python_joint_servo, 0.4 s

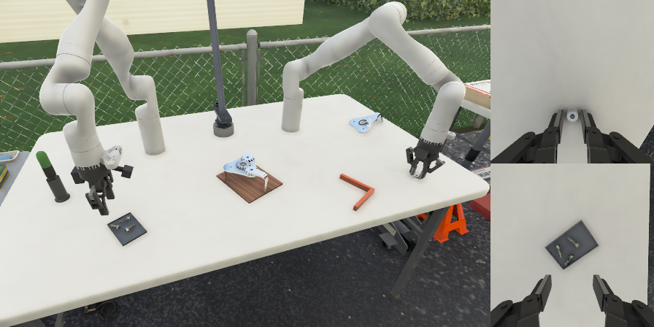R joints -16 33 2 98 -1 48 98, 506 -468 121, 0 0 -100, 98 -17 0, 61. L joints -25 55 9 74 -10 53 108, 574 622 29, 0 0 -100, 95 31 0, 27. Camera 1204 -267 679, -78 24 -58, 30 95 0
right.servo_j([-0.284, 0.580, 0.027, 1.715, -0.019, 0.845, 1.715])
right.gripper.move(0.061)
left.servo_j([-0.433, 0.952, 0.163, 1.285, -0.168, 0.918, 1.882])
left.gripper.move(0.027)

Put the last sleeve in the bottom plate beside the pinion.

left.gripper.move(0.000)
